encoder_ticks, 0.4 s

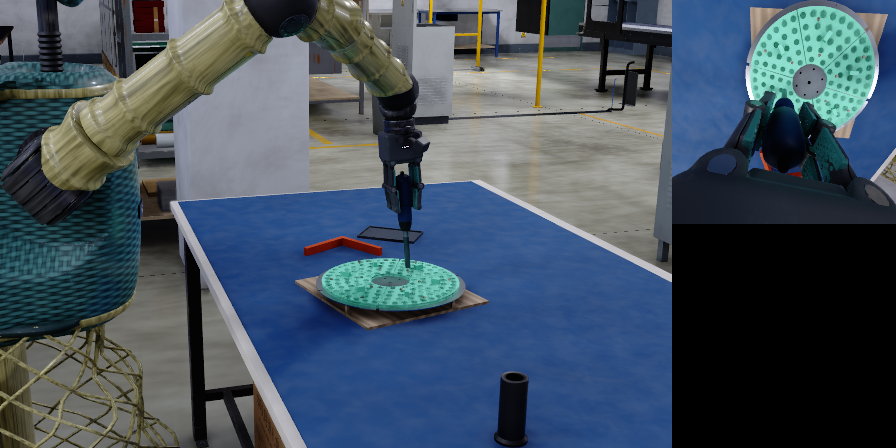R joints 131 19 49 100 -58 -64 -38, 742 -16 188, 8 -3 -100, -99 -16 -7, 34. Torso joints 512. Base. Camera 370 -1765 646, 12 95 -27, 99 -13 0
3534,2268,2611,3190,1385,1324,1612,34,512,0,0,2048

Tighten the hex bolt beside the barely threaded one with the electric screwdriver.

3539,2266,2606,3199,1376,1333,1623,24,512,0,0,2048
